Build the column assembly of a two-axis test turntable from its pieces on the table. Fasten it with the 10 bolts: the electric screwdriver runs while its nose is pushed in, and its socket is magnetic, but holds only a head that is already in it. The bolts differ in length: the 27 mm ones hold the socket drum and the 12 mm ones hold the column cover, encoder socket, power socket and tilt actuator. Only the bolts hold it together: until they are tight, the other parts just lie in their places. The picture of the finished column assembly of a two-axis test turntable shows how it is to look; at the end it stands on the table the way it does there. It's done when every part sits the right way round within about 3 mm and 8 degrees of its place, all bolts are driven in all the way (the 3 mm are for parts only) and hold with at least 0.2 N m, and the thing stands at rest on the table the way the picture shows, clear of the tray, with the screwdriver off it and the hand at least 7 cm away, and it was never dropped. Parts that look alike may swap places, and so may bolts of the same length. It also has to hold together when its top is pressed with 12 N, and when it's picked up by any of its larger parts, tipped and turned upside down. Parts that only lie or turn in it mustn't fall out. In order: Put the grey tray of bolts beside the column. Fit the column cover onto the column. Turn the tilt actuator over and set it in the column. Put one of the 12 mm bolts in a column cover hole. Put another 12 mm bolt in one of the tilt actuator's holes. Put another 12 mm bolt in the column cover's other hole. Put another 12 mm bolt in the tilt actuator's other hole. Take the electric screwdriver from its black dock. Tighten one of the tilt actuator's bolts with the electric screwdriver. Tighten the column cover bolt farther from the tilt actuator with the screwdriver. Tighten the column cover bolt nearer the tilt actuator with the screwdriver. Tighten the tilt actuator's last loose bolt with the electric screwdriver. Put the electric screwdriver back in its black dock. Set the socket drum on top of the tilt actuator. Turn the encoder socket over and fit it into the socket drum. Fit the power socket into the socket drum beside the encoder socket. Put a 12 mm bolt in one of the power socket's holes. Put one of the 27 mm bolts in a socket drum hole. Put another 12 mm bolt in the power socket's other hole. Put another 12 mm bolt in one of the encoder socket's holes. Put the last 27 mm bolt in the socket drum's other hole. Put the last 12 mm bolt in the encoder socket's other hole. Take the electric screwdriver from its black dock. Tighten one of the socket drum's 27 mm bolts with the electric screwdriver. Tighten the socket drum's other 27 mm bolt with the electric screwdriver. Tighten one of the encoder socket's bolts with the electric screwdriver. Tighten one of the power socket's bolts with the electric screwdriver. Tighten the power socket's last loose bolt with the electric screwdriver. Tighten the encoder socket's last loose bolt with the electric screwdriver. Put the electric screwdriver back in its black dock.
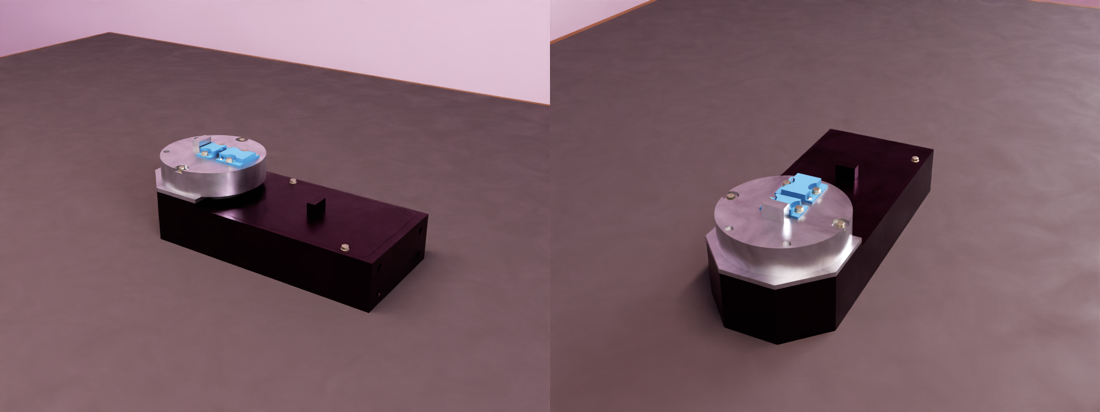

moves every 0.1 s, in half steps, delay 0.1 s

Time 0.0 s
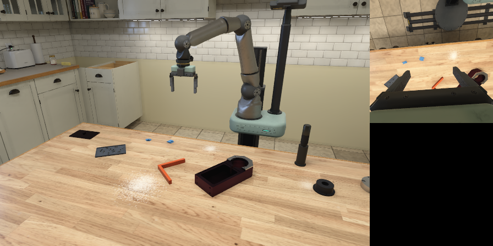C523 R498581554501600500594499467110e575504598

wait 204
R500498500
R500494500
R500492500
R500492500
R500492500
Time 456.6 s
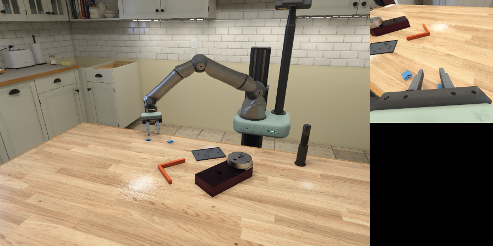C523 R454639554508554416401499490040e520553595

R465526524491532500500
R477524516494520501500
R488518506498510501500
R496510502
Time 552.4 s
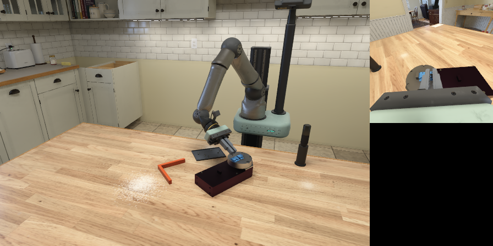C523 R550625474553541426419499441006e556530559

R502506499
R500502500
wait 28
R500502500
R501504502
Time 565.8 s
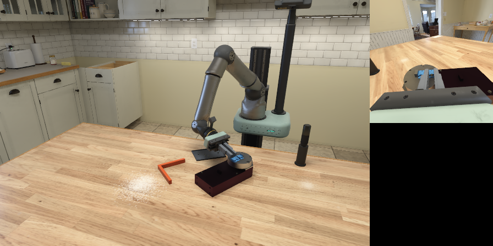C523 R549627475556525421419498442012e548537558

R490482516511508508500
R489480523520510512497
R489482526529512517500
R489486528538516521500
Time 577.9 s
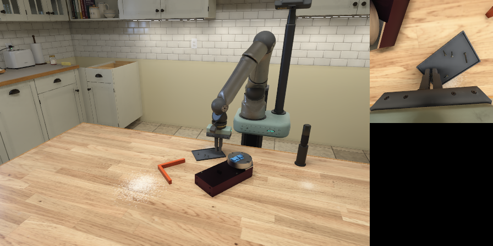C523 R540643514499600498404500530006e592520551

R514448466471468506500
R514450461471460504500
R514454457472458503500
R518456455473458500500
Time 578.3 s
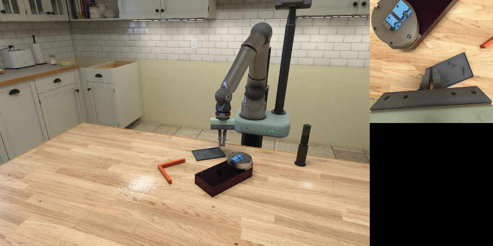C523 R543632506499597476400499501006e590512565

R517462458474462498500
R513468464473466496500
R511474470472472494500
R510480475471478492500
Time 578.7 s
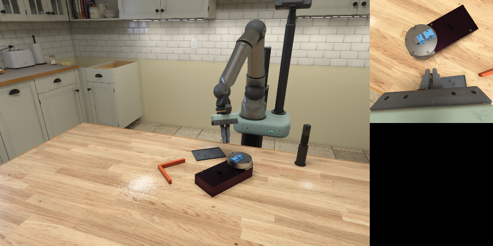C523 R547624497511589456404499474006e584510571

R509486478470480489500
R508488480467480488500
R508488480464482487500
R508488480463484485500
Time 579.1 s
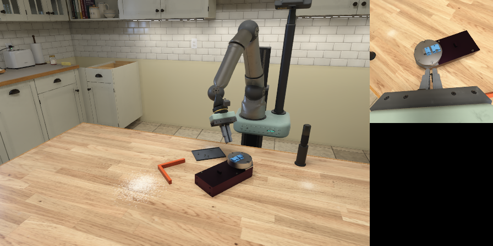C523 R548621493524576440408499462006e576511574

R508490480461482482500
R509490478458482479500
R508494476459482476500
R506500477461482477500
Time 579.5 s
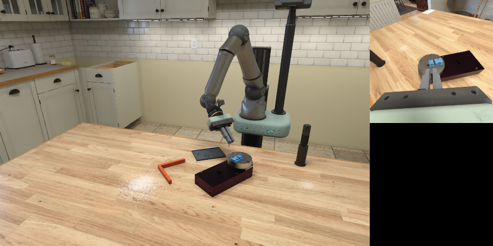C523 R550619488546546424414499448006e563518571

R506506481468484481500
R506510486475488486500
R504512491486492489500
R502512495495496494500
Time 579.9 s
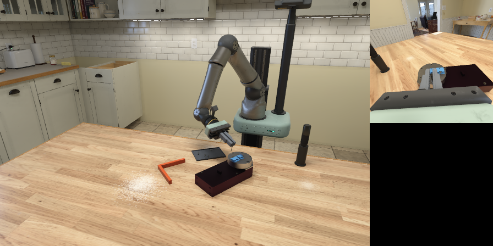C523 R551621485556528422419499442006e552528566

R501510497497498499500
R500508500
hold
hold
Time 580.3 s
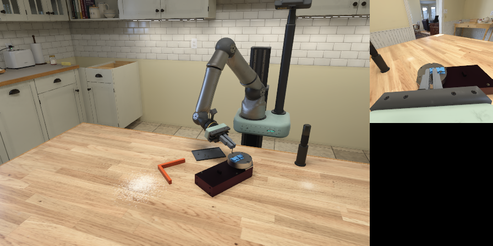C523 R551623485556528422419499441006e550530565

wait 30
R500502500
R500504500
R500506500
R501506502
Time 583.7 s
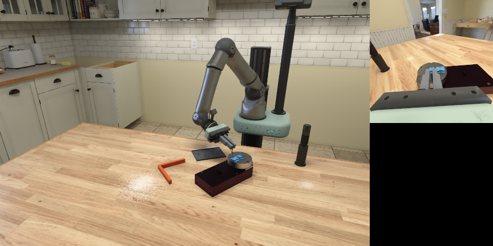C523 R551624485556528422419499441006e550530565

R502504499
hold
R504504498
R503504496
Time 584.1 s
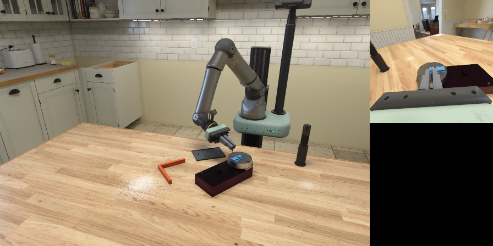C523 R551624485556527422419498442006e550530565

hold
hold
R500500500499500498500
R498500501496500497500
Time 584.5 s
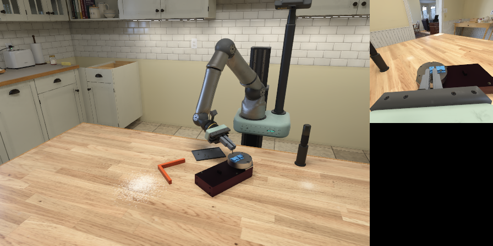C523 R551624485556528422419499442006e549531564

R499500503496500497500
R499500503496500497500
R499502503493500495500
R498502501492500493500
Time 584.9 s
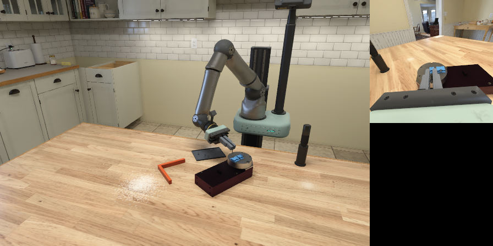C523 R551624485557522421419499442006e547533564

R498504501493500495500
R499506503494500496500
R499508503
R500508500496500497500
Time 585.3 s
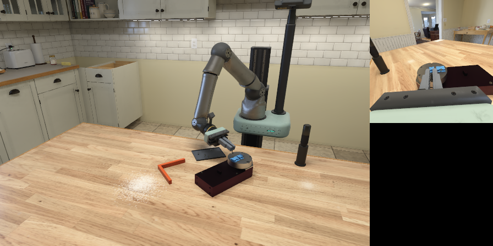C523 R550626486557517420419499442006e544536564

R500508500
R500510500499500498500
R500510500497500499500
R500508500
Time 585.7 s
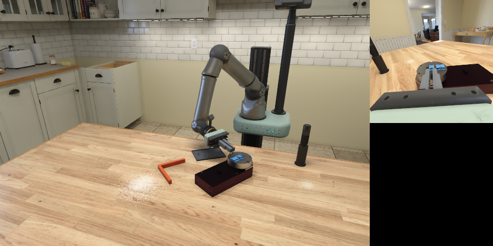C523 R550628486557515419419499442006e542538563

R500504500499500498500
R500502500
hold
hold
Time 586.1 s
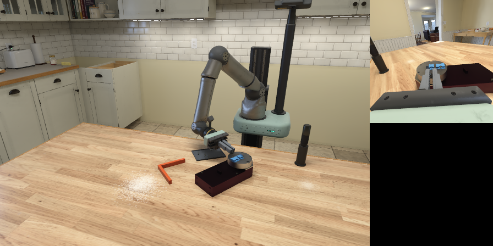C523 R550628486557514419419499442006e542539563

hold
hold
hold
hold
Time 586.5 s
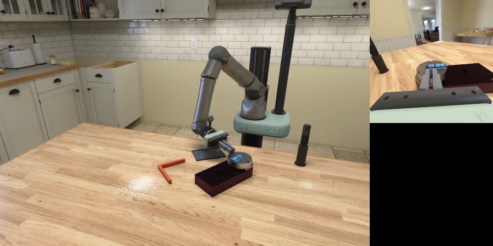C523 R550628486557514419419499442006e542539563

hold
hold
hold
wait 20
R500500500500500500514
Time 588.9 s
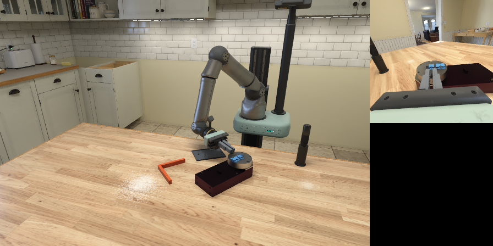C523 R550628486557514419419499442006e542539563

R500500500500500500506
hold
hold
hold
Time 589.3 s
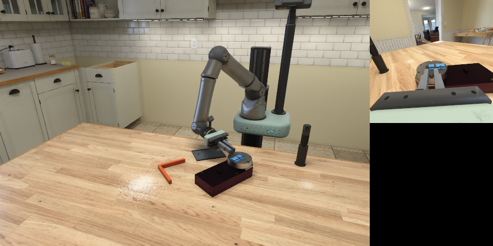C523 R550628486557514419419499442012e542539563

hold
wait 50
R499498503
R497494504500498500504
R495490507502494504500
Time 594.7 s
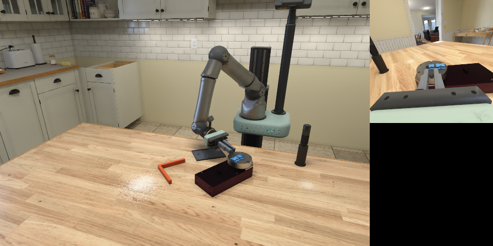C523 R550628486558514420419499441016e542539563

R491488513505488506497
R488488520511480508500
R484490522514470513500
R483496524516460519500
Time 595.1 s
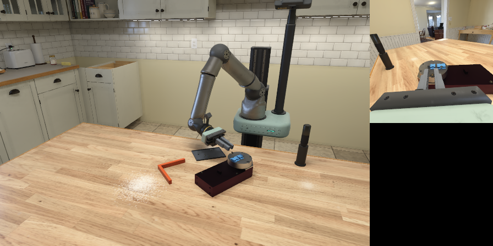C523 R548625489566522428427498432013e544536564

R484500526518456522500
R481502525516454523500e517508471
R481506525515454526500
R481508523514454527500
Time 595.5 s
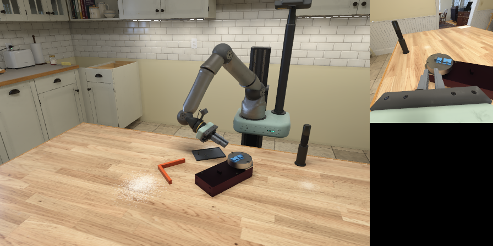C523 R543626495581545462458498409013e547537559

R481506523510452529500
R482510522506452529500
R482510522504452529500
R481510521502454530500
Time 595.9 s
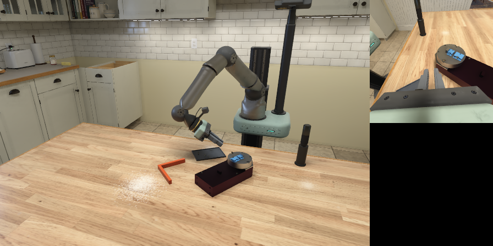C523 R540627500578562490489498401013e551539553

R482510518499454530500
R481512521497454529500
R480512519494452528500
R482512518492452529500
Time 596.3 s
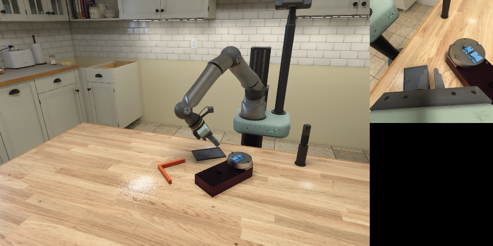C523 R535630505558580517531498405013e556537550

R481514516489454528500
R481514516486454525500
R483514515483452524500
R483516515481452523500
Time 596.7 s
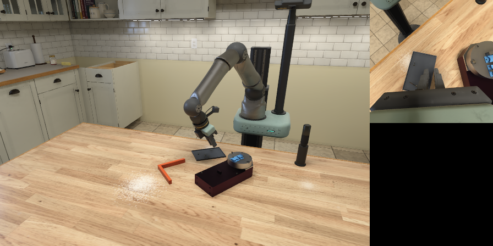C523 R531633508536590524559498419013e563531551

R482516514480454522500
R482516514479454520500
R482518514476454519500
R482520514474454515500
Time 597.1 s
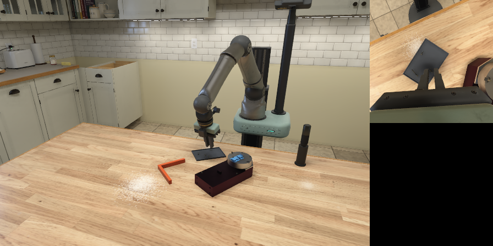C523 R527637512513598517584498446013e567524557

R483522511474454511500
R485526510476460510500
R490528507479466506500
R496526505484474504500
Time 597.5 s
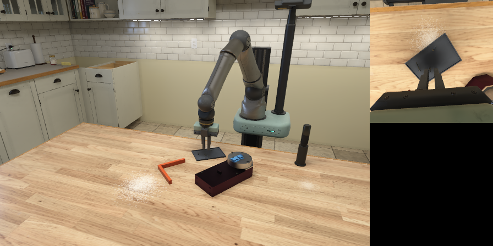C523 R524643515501600498598499480013e565521564

R496522505490484503500
R499516503
R500512500498498501500
hold
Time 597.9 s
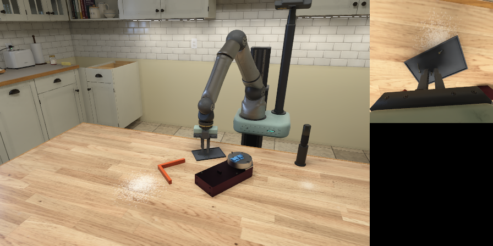C523 R523647515499600494599500488013e562522565

hold
hold
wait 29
R500504500
R500506500
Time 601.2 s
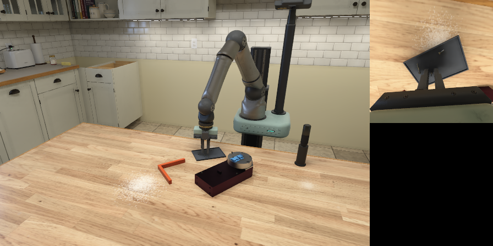C523 R523648515499600493599500488013e562522565

R500508500
R500508500
R500506500
R500504500
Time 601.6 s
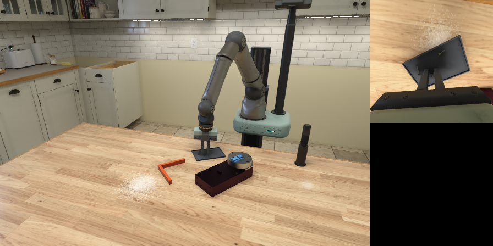C523 R523649515499600494599500488013e562523564

hold
R500502500
R500502500500498500487
hold
hold
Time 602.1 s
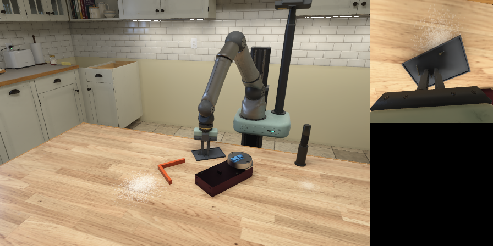C523 R523649515499600494599500489006e561523564

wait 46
R500500500
R500496500
R502488499502500499500
R503478496505496497500
R506470490512488496500
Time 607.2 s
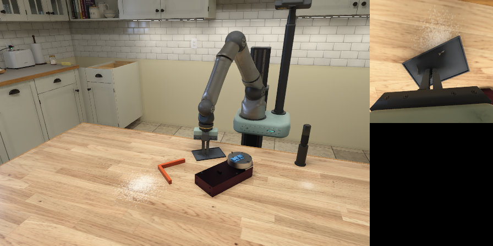C523 R523647515500600495599499490006e562522565

R512462480518480495500
R516458474524472494500
R519458468529466496500
R521460462533462499500
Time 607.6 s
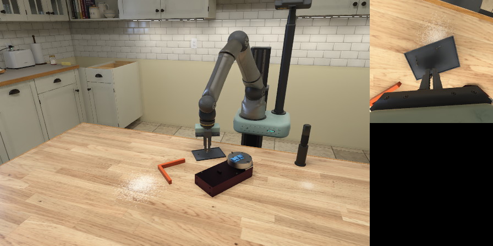C523 R527637509503599513599496510006e566523560

R525462460536460500500
R525466460535460502500
R525472460534460505500
R524474459533460508500
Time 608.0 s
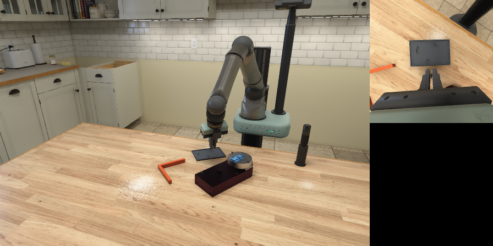C523 R532630501495593536593491535006e570530548

R524476459532460510500
R526478458531458513500
R526480458531458516500
R526482458527458518500
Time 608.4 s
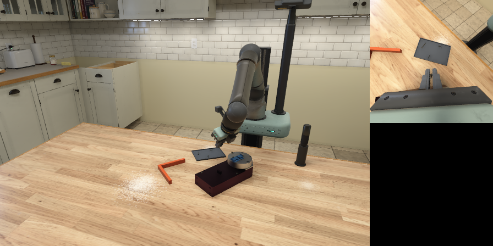C523 R537625491474581553579486560006e579538537

R526484458525458519500
R527486457526458520500
R528490454525458523500
R528494454523458524500
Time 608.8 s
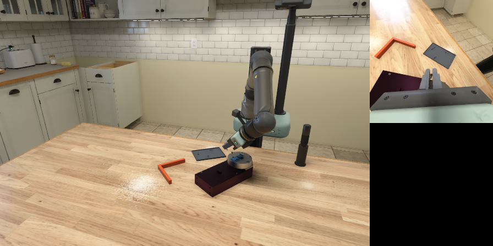C523 R543621482445564554558482580006e590545529

R529498456521460523500
R527504460515464521500
R521512467513472516500
R515516477508480512500
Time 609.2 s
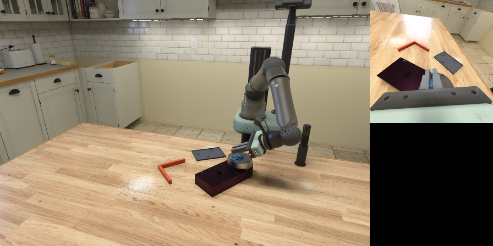C523 R549622472422545543536478590006e600550525

R509514487504488507500
R504512495502494504500
R500510500
R500506500
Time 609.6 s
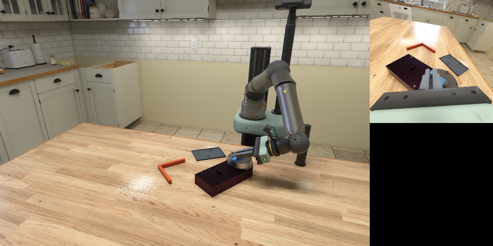C523 R551625470416540538530476592006e603552524

hold
R500502500
hold
hold
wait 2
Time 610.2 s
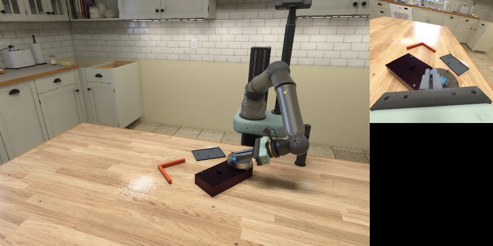C523 R551625470416540538530476592006e603552524

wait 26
R500502500
R500504500
R500506500
R499506498
R497504499
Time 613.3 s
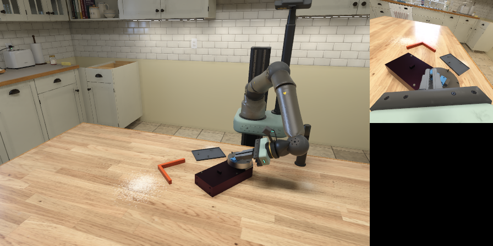C523 R551626470416540538530476592006e603553523

hold
R496502502
hold
R499500503
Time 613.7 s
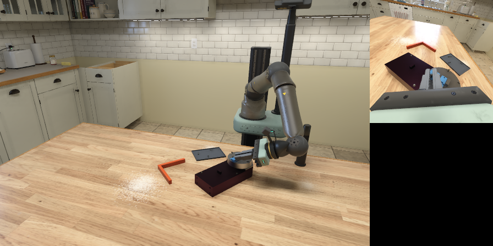C523 R551627470416540538530476592006e602553523

hold
R503502501501502502500
R503502501502502504500
R502502499503500505500
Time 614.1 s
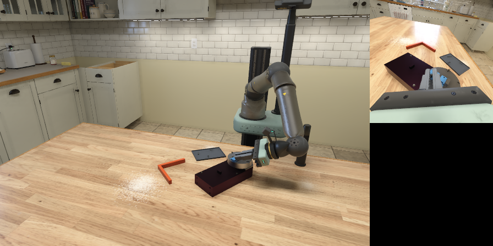C523 R551627470416539538531476592006e603554523

R501500497503500505500
R501500497505500509500
R502500499506500512500
R502502499507500514500
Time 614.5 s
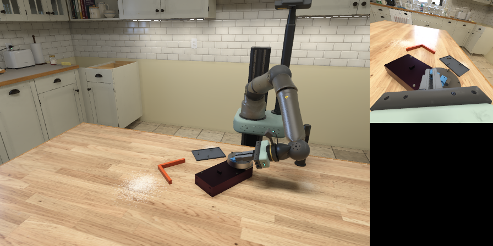C523 R551627470413530540533475591006e605557521

R502504499508500516500
hold
R500500500500500504500
hold
